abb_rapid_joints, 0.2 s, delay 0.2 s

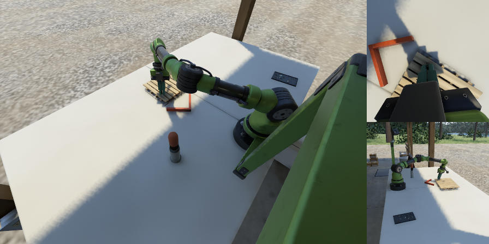R joints -38 76 -77 67 35 126 159, 497 101 808, -22 24 -95, 77 64 -1, 6. Camera 29 445 1297, 40 -44 -80, -74 -67 0
MoveAbsJ [-37.7,76.5,-76.7,67.2,35.3,126.0,159.2], vmax, fine, tool0;
g_MoveTo 6.1;

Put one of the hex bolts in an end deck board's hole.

MoveAbsJ [-37.8,76.8,-76.7,67.4,35.7,125.7,159.3], vmax, fine, tool0;
g_MoveTo 0.0;
